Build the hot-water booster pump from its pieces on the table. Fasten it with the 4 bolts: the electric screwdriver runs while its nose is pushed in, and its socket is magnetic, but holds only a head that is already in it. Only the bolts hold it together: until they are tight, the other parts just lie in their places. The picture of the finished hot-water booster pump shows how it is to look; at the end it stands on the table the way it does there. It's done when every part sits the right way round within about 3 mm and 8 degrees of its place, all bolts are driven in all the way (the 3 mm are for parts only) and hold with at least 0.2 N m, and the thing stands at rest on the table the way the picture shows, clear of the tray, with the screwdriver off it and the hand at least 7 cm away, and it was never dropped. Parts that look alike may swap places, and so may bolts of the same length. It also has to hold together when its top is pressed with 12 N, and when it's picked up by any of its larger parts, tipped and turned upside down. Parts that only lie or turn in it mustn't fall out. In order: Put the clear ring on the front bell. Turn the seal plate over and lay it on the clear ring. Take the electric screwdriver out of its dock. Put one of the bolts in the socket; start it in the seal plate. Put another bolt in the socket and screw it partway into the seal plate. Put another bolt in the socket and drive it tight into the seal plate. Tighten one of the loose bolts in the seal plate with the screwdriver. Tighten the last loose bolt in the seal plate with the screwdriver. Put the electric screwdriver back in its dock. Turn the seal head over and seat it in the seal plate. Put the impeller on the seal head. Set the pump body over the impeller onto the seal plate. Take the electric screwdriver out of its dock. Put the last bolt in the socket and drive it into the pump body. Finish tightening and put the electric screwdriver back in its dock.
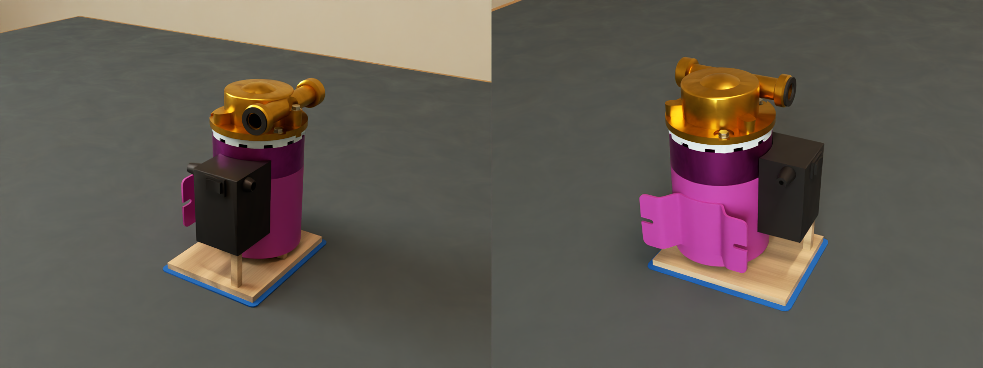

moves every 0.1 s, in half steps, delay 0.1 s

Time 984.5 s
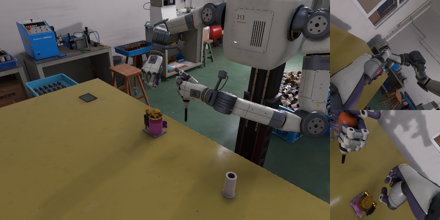C530 R484610489499600500461500408004t517533606i518561607m506543574r490540566l479539559e495567594 L516594475480495598598507521000t567406580i522453582m505456580r489461575l471454575e627622428

L544514411501478502500
L540514412501480502500
L537518409502480499500
L537518409502478499500
L539520406500478500500
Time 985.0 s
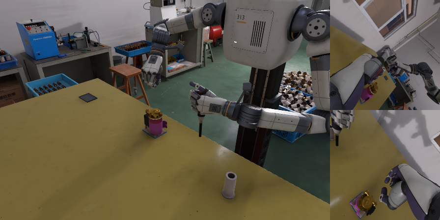C530 R484610489499600500461500408004t517533606i518561607m506543574r490540566l479539559e495567594 L527599448459493591591506541000t567406580i522453582m505456580r489461575l471454575e648619427

L542518403500478500500m500500495
L541516401500480500500e543488505
L540514404500480500500
L536514411502480499500
L535514422502480499500
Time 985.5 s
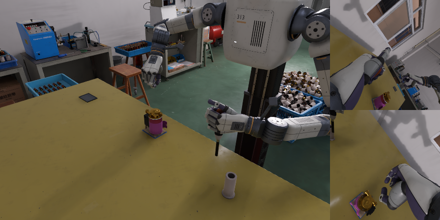C530 R484610489499600500461500408004t517533606i518561607m506543574r490540566l479539559e495567594 L536603423443492582582506558000t567406580i522453582m505456580r489461575l471454575e659617429

L532514435500484500500
L526512445500486500500
L521510455500490500500
L517510462500492500500
L510506475500494500500e505496496
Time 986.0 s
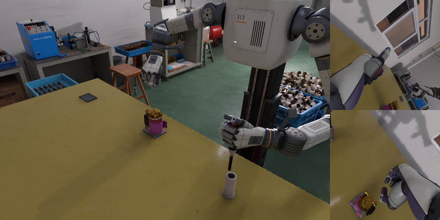C530 R484610489499600500461500408004t517533606i518561607m506543574r490540566l479539559e495567594 L542606410434492575575506566000t567406580i522453582m505456580r489461575l471454575e662617432

L505502486
hold
hold
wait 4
L500510500
L500528500
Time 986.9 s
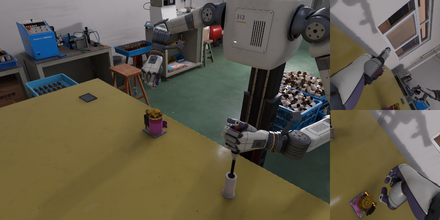C530 R484610489499600500461500408004t517533606i518561607m506543574r490540566l479539559e495567594 L543607407433491574573506568000t567406580i522453582m505456580r489461575l471454575e662616432

L500548500
L498562499
L498566501
L500562500
L501552502
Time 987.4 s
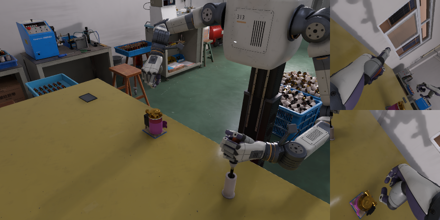C530 R484610489499600500461500408004t517533606i518561607m506543574r490540566l479539559e495567594 L543619407433491573573506568000t567406580i522453582m505456580r489461575l471454575e658619436

L499542502
L499526504
hold
hold
hold
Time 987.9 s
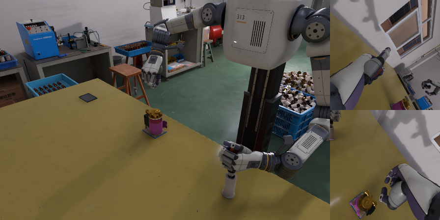C530 R484610489499600500461500408004t517533606i518561607m506543574r490540566l479539559e495567594 L543628408433491574573506568000t567406580i522453582m505456580r489461575l471454575e655621439

L500500500
hold
L498504501
L498508501
L500512500
L502512499
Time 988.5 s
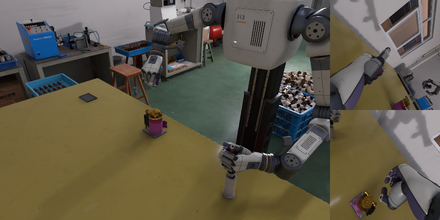C530 R484610489499600500461500408004t517533606i518561607m506543574r490540566l479539559e495567594 L543629408433491574573506568000t567406580i522453582m505456580r489461575l471454575e654621440

L502512499
L500512500
L500512500
L500510500
L500508500
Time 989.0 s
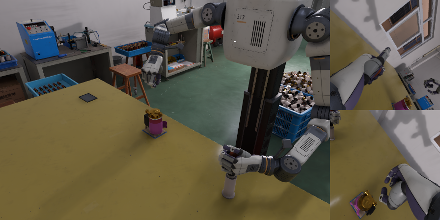C530 R484609489499600500461500408004t517533606i518561607m506543574r490540566l479539559e495567594 L543632408433491573573505568000t567406580i522453582m505456580r489461575l471454575e653622440

L499500498l500501499
hold
hold
hold
Lr500499495l500501498
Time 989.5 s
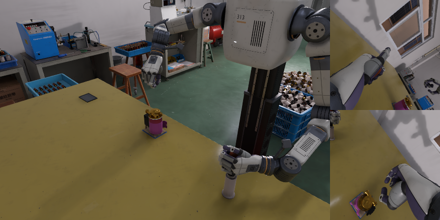C530 R484610489499600500461500408004t517533606i518561607m506543574r490540566l479539559e495567594 L543632408433492573573505568000t567406580i522453582m505456580r489461575l471455575e653622440

hold
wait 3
Li500500497m500500496r500499496
Li500495506m500497506r500496506l500498503
Li501481518m500477525r499479521l499486512
Li503472519m500463529r498464529l498482514
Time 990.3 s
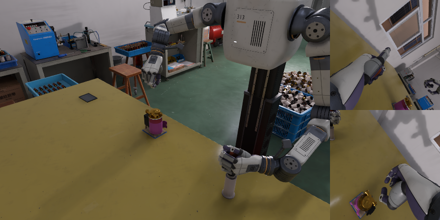C530 R484610489499600500461500408004t517533606i518561607m506543574r490540566l479539559e495567594 L543632408432492573573505568000t567406580i521451585m505455583r489460578l471454577e653622440

Li502476515m500465522r498464523l498482511
Lt498499500i499486507m500480508r499479509l498490505
Li499491503m500491502r500491502l498493502
Ll499496501
Lt498499500
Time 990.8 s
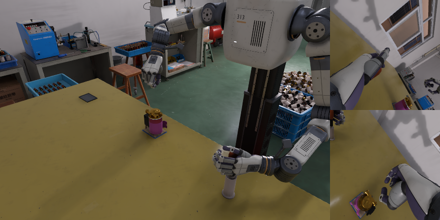C530 R484610489499600500461500408004t517533606i518561607m506543574r490540566l479539559e495567594 L543632408433492574573506568000t565405580i523421605m505416611r487422605l468432591e653622440

hold
hold
Lt498499500
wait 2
L501502489
L509502473
L520502453
L532502437
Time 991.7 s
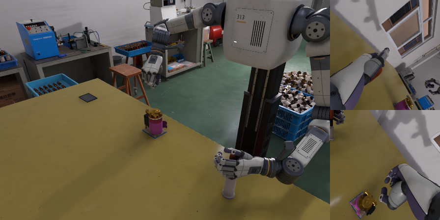C530 R484610489499600500461500408004t517533606i518561607m506543574r490540566l479539559e495567594 L545633403433492574573506568000t563404580i523419605m505416611r487422605l468431591e653621437

L539502431t501500500
L545506436
L543506445
L541504453
L533502462
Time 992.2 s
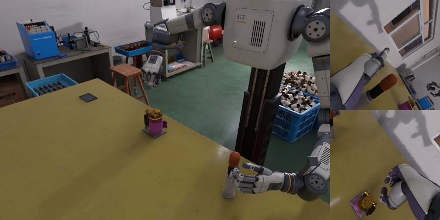C530 R484609489499600500461500408004t517533606i518561607m506543574r490540566l479539559e495567594 L555634388433492574573506568000t564404580i523419605m505416611r487422605l468431591e654619430

L525504470
L516502481
L506502492
L501500498
hold
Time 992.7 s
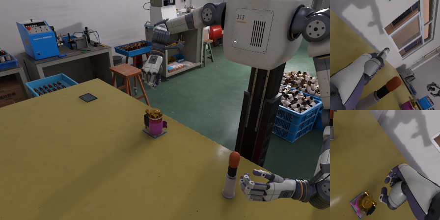C530 R484610489499600500461500408004t517533606i518561607m506543574r490540566l479539559e495567594 L559634383433492574573506568000t564404580i523419605m505416611r487422605l468431591e654618427

hold
hold
hold
hold
hold
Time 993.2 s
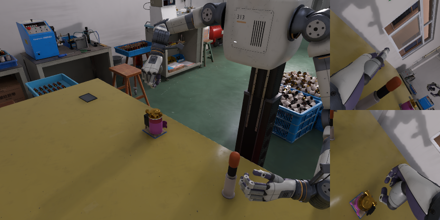C530 R484610489499600500461500408004t517533606i518561607m506543574r490540566l479539559e495567594 L559634383433492574573506568000t564404580i523419605m505416611r487422605l468431591e654618427

hold
hold
hold
hold
hold
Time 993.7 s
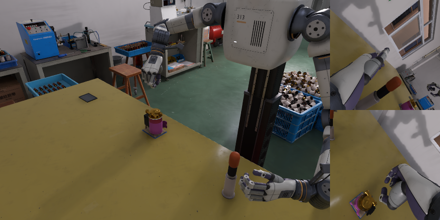C530 R484610489499600500461500408004t517533606i518561607m506543574r490540566l479539559e495567594 L559634383433492574573506568000t564404580i523419605m505416611r487422605l468431591e654618427

done
